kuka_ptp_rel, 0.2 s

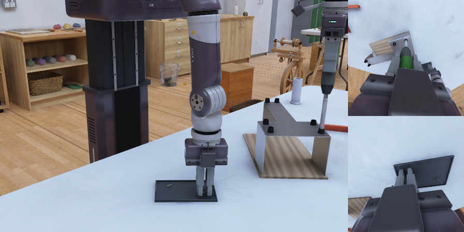R joints 1 97 -3 79 0 6 43, 441 -192 780, 0 0 -100, -68 -73 0, 10. L joints -9 64 -2 73 -1 43 26, 578 110 1058, 3 1 -100, 27 -96 0, 32. Torso joints 914. Base. Camera 942 -804 1231, -67 67 -32, 71 71 1

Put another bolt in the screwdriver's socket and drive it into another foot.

R: PTP_REL {A1 0.06, A2 0.51, A3 0.00, A4 -0.56, A5 0.00, A6 0.06, A7 -0.06}
L: GRIP(22.2)
